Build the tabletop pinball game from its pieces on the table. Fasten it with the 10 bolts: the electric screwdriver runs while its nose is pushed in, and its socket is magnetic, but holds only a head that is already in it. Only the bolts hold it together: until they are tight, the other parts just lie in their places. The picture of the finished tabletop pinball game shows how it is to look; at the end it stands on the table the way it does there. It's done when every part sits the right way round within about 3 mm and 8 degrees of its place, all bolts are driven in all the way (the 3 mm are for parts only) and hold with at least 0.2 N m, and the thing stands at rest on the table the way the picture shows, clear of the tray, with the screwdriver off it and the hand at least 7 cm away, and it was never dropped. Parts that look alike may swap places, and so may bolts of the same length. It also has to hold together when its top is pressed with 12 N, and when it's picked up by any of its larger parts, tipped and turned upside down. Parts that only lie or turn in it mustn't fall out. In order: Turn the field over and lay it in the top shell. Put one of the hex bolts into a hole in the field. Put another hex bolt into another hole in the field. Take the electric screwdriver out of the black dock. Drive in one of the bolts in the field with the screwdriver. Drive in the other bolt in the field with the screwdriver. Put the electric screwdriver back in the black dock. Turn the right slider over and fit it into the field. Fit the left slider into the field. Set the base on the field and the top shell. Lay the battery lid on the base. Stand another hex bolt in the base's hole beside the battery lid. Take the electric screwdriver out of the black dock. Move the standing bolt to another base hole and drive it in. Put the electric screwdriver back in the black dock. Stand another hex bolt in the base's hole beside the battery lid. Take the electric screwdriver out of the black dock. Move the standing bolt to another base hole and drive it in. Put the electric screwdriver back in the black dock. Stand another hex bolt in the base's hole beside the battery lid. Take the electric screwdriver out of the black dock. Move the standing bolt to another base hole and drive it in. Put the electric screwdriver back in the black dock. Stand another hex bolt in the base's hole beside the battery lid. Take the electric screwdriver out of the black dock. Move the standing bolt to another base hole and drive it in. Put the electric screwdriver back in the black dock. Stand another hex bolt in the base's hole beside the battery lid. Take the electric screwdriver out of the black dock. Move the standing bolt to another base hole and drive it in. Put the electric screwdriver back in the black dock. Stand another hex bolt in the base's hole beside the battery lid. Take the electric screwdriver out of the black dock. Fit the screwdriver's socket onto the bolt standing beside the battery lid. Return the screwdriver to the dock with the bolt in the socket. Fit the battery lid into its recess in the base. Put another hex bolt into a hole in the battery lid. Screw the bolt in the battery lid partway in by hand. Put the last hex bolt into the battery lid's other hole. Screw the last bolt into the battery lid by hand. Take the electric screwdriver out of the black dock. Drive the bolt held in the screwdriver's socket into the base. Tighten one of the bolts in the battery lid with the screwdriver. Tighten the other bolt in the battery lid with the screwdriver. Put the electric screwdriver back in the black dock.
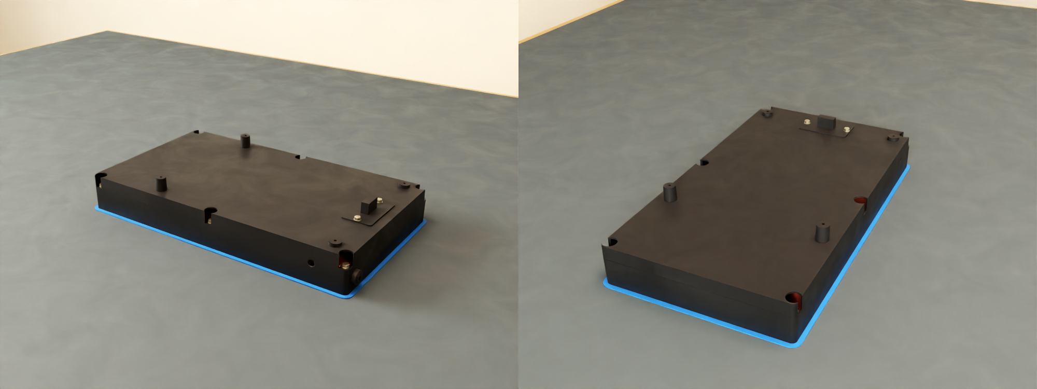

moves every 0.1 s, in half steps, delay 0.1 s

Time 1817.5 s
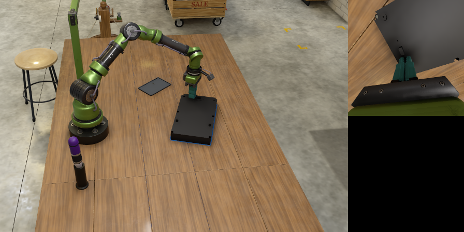C537 R529771649500600500454500411006e459683637

R504504506500574500500
R503504503500556500500
R501504503500530500500
hold
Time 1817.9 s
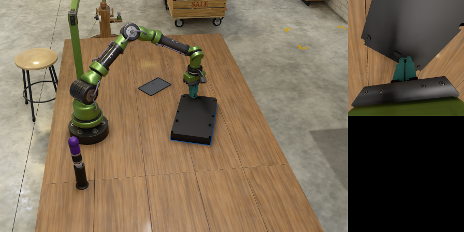C537 R530772650500600500415500448006e458685639

hold
hold
hold
hold
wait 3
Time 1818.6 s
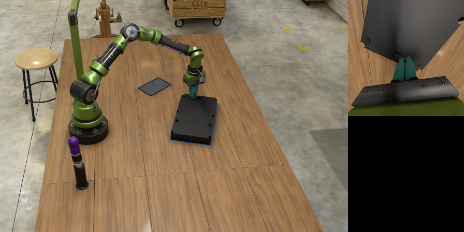C537 R530772650500600500413500451006e458686640

hold
hold
R500502500
hold
R500502500500500500514
R500502500500500500506
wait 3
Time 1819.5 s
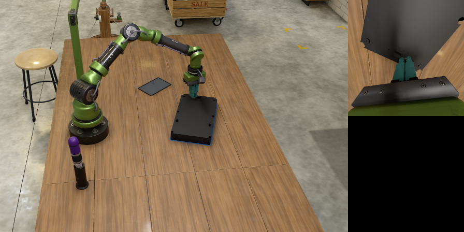C537 R530772650500600500413500451009e458686640

hold
R500500500500494500500
R498498499500472500500
R497498497500448500500
